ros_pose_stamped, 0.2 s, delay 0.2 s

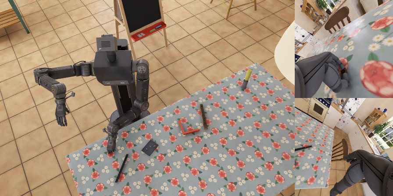R 504 -262 1196, 0 0 -100, 100 0 0, 81, tips 13 -10 103, 18 89 104, 3 89 105, -11 90 102, -24 88 86. L 523 -54 756, 4 -1 -100, -98 21 -4, 4, tips 14 -26 89, 15 -50 91, 5 -37 55, -8 -34 50, -18 -33 45. Base. Camera 1354 347 2513, -60 -6 -80, -1 100 -6
right_pose: {position: {x: 0.5038, y: -0.2619, z: 1.1964}, orientation: {x: -0.706, y: -0.708, z: 0.001, w: 0.001}}
right_gripper: {position: 0.0806}
right_thumb: {thumb_x: 0.0125, thumb_y: -0.0103, thumb_z: 0.1033}
right_index: {index_x: 0.0178, index_y: 0.0890, index_z: 0.1043}
right_middle: {middle_x: 0.0033, middle_y: 0.0895, middle_z: 0.1053}
right_ring: {ring_x: -0.0106, ring_y: 0.0899, ring_z: 0.1022}
right_little: {little_x: -0.0237, little_y: 0.0878, little_z: 0.0858}
left_pose: {position: {x: 0.5228, y: -0.0542, z: 0.7564}, orientation: {x: -0.628, y: 0.778, z: -0.016, w: 0.012}}
left_gripper: {position: 0.0044}
left_thumb: {thumb_x: 0.0143, thumb_y: -0.0263, thumb_z: 0.0893}
left_index: {index_x: 0.0152, index_y: -0.0496, index_z: 0.0908}
left_middle: {middle_x: 0.0050, middle_y: -0.0369, middle_z: 0.0551}
left_ring: {ring_x: -0.0080, ring_y: -0.0337, ring_z: 0.0498}
left_little: {little_x: -0.0175, little_y: -0.0332, little_z: 0.0449}
base: {forward: 0.0000, left: 0.0000, turn_left: 0.000}

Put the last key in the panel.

right_pose: {position: {x: 0.5044, y: -0.2617, z: 1.1961}, orientation: {x: -0.706, y: -0.708, z: 0.001, w: 0.001}}
left_pose: {position: {x: 0.5227, y: -0.0536, z: 0.7641}, orientation: {x: -0.629, y: 0.777, z: -0.015, w: 0.012}}
left_gripper: {position: 0.0000}
left_thumb: {thumb_x: 0.0147, thumb_y: -0.0294, thumb_z: 0.0889}
left_index: {index_x: 0.0158, index_y: -0.0449, index_z: 0.0895}
left_middle: {middle_x: 0.0056, middle_y: -0.0379, middle_z: 0.0524}
left_ring: {ring_x: -0.0090, ring_y: -0.0355, ring_z: 0.0468}
left_little: {little_x: -0.0175, little_y: -0.0342, little_z: 0.0432}
base: {forward: 0.0000, left: -0.0001, turn_left: 0.000}
